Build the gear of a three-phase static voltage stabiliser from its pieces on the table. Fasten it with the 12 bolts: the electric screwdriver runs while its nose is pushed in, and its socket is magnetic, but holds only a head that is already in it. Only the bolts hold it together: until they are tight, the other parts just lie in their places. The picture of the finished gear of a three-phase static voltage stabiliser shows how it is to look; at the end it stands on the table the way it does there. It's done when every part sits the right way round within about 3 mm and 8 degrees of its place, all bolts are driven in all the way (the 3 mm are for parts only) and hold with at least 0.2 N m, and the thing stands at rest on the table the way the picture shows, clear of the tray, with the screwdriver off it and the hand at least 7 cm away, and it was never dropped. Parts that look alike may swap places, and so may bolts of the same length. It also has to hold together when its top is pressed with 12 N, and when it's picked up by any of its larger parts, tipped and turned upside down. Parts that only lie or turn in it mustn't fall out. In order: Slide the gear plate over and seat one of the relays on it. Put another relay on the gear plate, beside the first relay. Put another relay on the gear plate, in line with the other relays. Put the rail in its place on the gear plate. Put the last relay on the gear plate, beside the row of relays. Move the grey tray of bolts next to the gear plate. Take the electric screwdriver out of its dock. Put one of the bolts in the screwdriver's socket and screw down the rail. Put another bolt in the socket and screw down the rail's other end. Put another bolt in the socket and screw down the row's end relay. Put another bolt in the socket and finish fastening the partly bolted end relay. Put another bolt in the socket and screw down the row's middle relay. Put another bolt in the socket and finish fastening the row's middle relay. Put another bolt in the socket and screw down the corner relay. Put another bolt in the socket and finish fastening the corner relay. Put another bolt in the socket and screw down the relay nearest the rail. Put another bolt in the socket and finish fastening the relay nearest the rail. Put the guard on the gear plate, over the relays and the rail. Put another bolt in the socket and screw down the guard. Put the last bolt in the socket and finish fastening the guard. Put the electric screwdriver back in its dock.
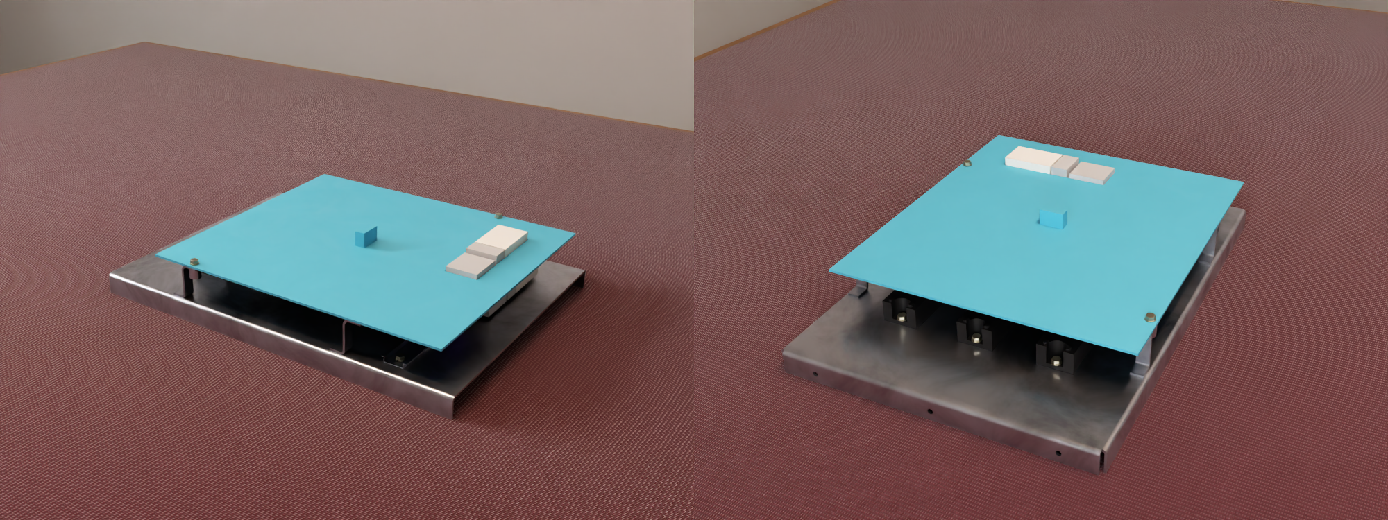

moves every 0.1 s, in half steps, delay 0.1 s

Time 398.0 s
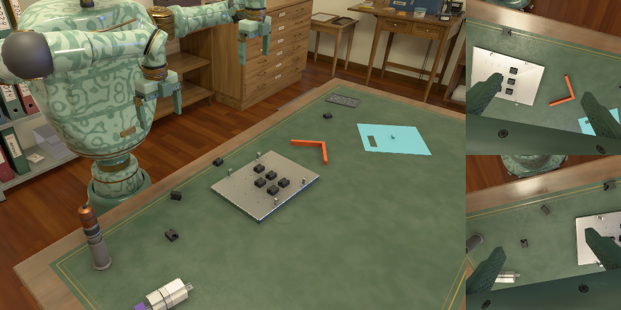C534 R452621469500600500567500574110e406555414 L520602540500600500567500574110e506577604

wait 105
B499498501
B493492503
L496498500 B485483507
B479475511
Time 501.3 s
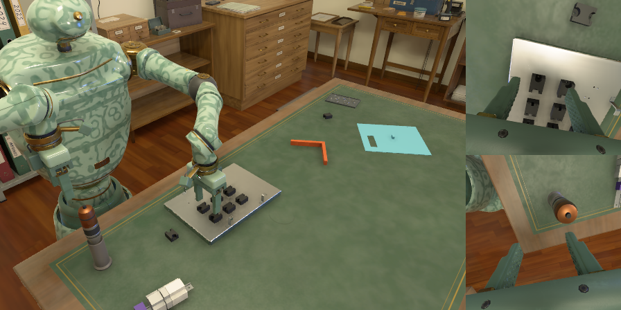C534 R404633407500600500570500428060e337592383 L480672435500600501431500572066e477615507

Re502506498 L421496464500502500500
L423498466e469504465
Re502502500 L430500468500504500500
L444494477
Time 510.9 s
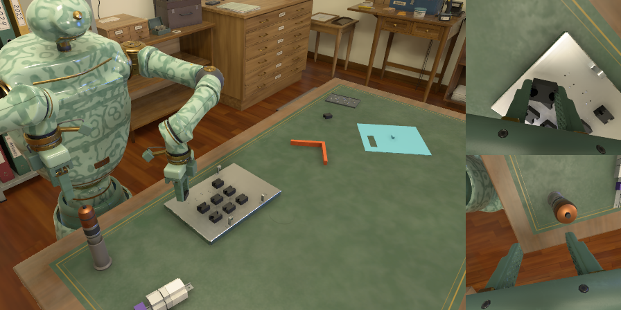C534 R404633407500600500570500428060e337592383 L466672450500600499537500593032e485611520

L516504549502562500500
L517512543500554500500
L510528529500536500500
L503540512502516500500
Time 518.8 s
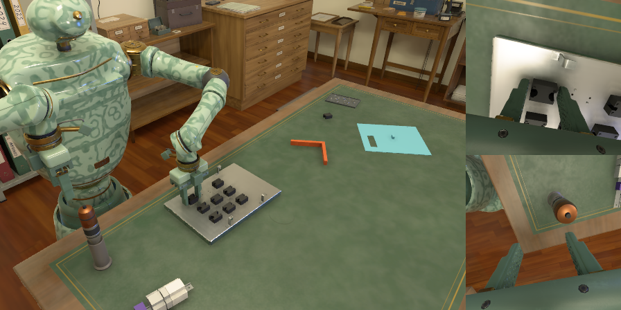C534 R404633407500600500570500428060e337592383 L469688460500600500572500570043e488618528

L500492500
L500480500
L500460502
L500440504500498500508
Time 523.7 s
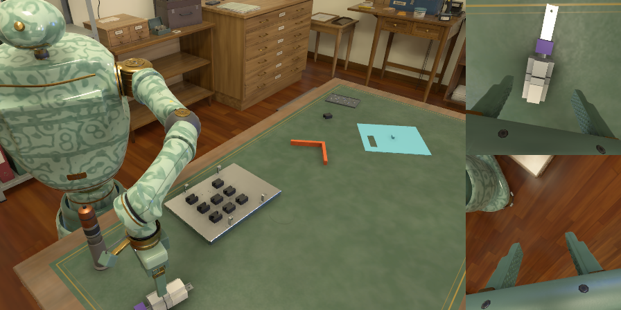C534 R333633397500600500516500401060e264592415 L457670374500600500444500583080e470613445

hold
hold
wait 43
L500500502500500500497
L504508500500500500507
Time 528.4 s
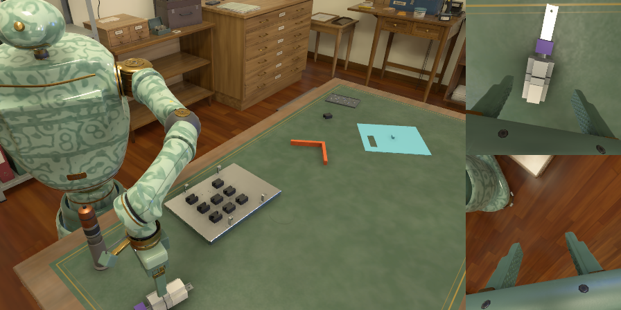C534 R333633397500600500516500401060e264592415 L457670374500600500444500583080e470613445

L510518501500498500490
L516534503
L520546504500498500497
L514554503
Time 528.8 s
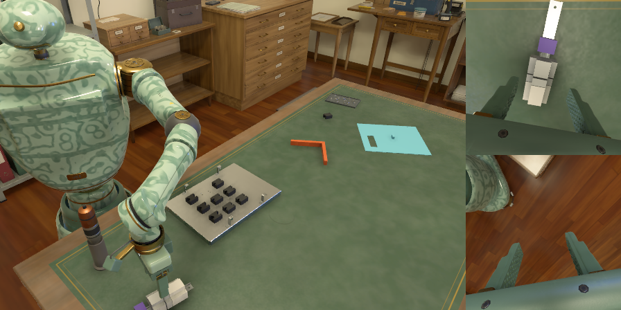C534 R333633397500600500516500401060e264592415 L460676374500600501443499582065e470617446

L506552500498498500500
L502546500
L502536502
L500524500
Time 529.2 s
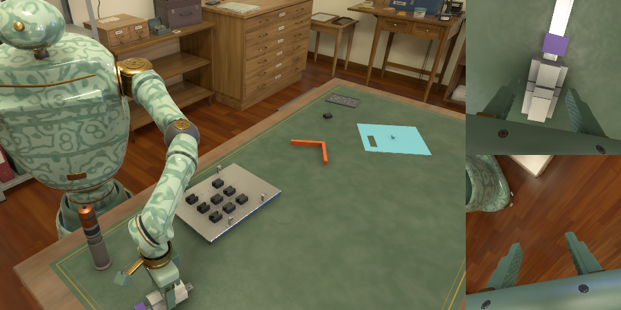C534 R333633397500600500516500401060e264592415 L461688374500600500442500581065e468622446

L500514500
hold
hold
L498498500500500500460
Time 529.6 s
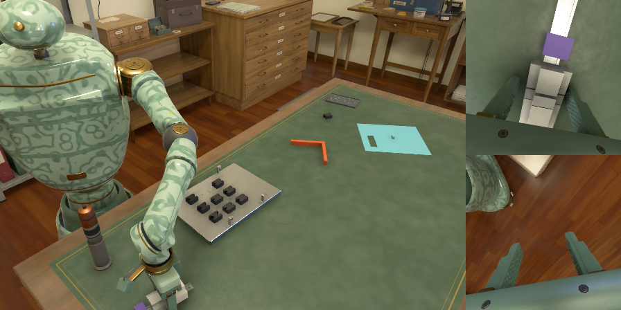C534 R333633397500600500516500401060e264592415 L461690374500600500442500581065e468623446

L498498500500500500460
L500498502500500500460
L502498502500500500490
L500498502500500500490
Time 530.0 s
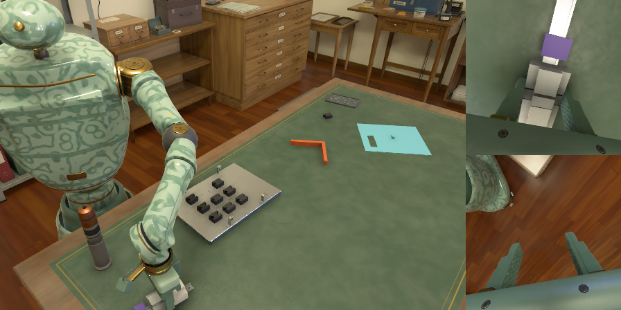C534 R333633397500600500516500401060e264592415 L461690374500600500442500581047e468623446

L500498500500500500490
hold
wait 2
L500498502
hold
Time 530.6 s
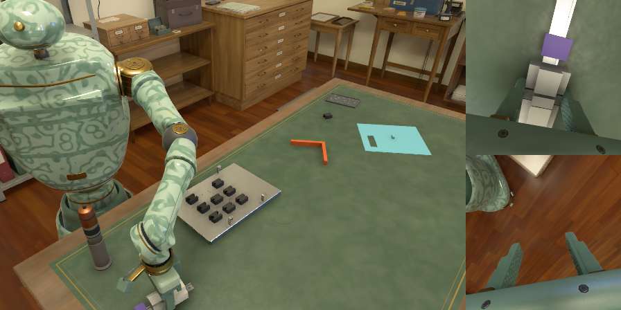C534 R333633397500600500516500401060e264592415 L461690374500600500442500581047e468623445

hold
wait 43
L500492500
R502500502 L498480502
L498462502
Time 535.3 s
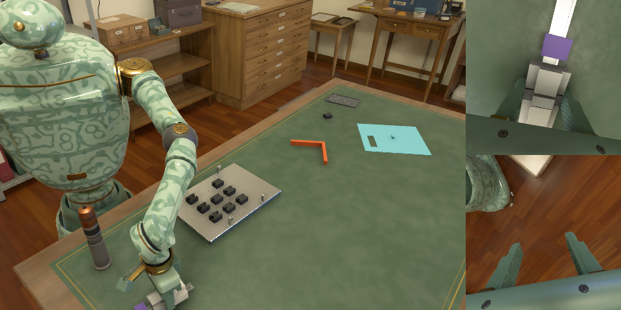C534 R333633397500600500516500401060e264592415 L461689374500600500442500581047e468622446

L500440502
L501430508500496500500
L502434520500486500500
L503450538502470500500
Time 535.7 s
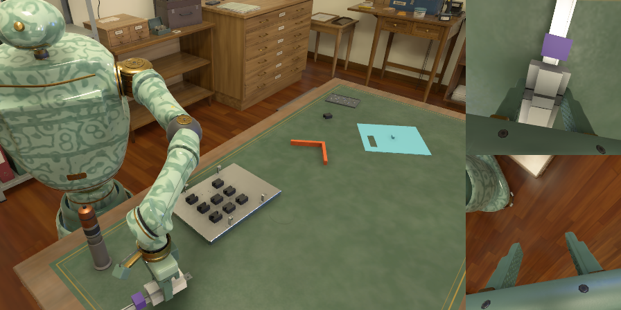C534 R333633397500600500516500401060e265592415 L461677375500600500440500580047e474615448

L503468558502452500500
L506480575500438502500e561510559
L509484583500432502500
L511488587502430500500
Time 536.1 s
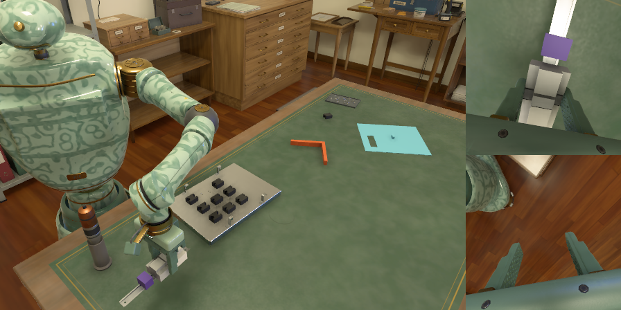C534 R333633397500600500516500401060e264592415 L462670389500600499414500551047e487616460

L511490587502430500500
L510490581502432500500
L508490579502436500500
L505492567502446500500
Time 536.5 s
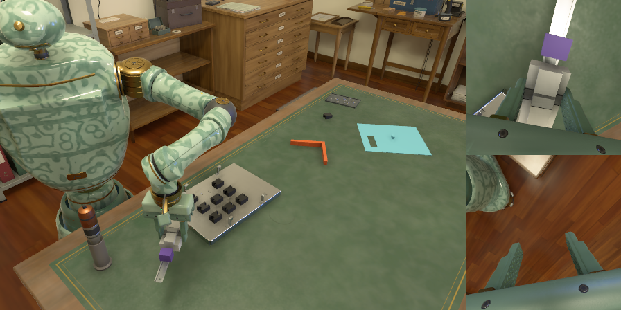C534 R333633397500600500516500401060e264592415 L465668407500600499400500501047e496617475

L502496546500462500500
L500500526502478500500
L499498512
L500498504
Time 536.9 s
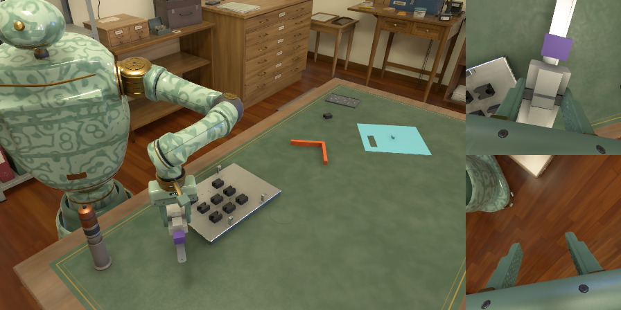C534 R333633397500600500516500401060e265592415 L466667415501600500403501477047e498618480

hold
hold
hold
B500500506
B500501517
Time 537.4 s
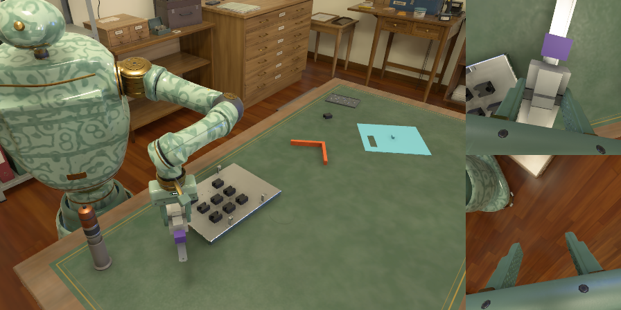C534 R334633397500600500516500401060e265592414 L466667416500600501403501476047e499618481

B499502531
B499503543
B499504554
B499505563
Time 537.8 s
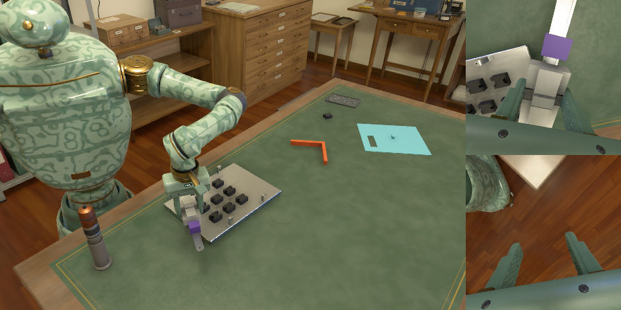C534 R348633395500600500527500404060e280592404 L477667428500600501406501466047e503618499

B499505569
B499505571
B499505571
B499505568
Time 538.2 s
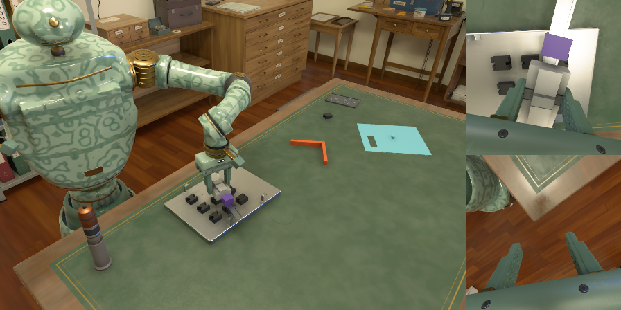C534 R376633396500600500546500411060e309592390 L495667456500600501415500447047e506618531

B499504561
B499504552
B499503541
B499502528
